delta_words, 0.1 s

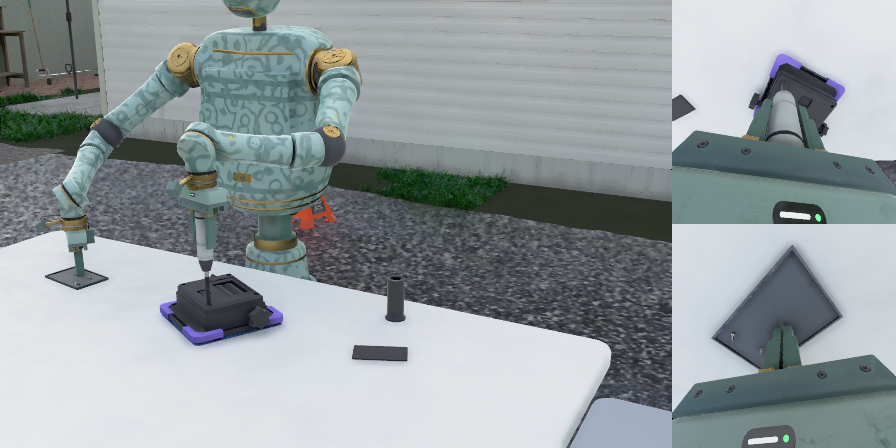R -686 726 1973, 1 100 1, -36 0 93, 2. L -284 522 1598, -1 100 -1, -71 0 70, 34. Base. Camera 742, 0 29 96, 100 1 0

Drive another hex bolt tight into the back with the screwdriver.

R right 0 close 2 L down 2 close 34 B500500500
